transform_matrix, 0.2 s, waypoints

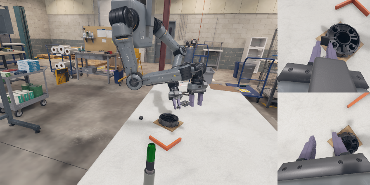R 471 -111 192, 10 -6 -99, -75 -66 -4, 44. L 350 10 90, 39 -68 -62, -89 -45 -7, 19. Base. Camera 509 -1004 549, -39 85 -34, 90 43 4
right matrix: 0.656 -0.748 0.103 0.471 -0.746 -0.663 -0.062 -0.111 0.115 -0.036 -0.993 0.192; gripper: 0.044
left matrix: 0.230 -0.891 0.393 0.350 -0.576 -0.450 -0.683 0.010 0.784 -0.070 -0.616 0.090; gripper: 0.019
base: 0.000 0.000 0.000

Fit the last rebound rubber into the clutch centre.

right matrix: 0.578 -0.813 0.072 0.470 -0.810 -0.582 -0.070 -0.096 0.098 -0.018 -0.995 0.190
left matrix: 0.191 -0.879 0.437 0.389 -0.448 -0.475 -0.758 -0.014 0.873 -0.051 -0.485 0.092; gripper: 0.011
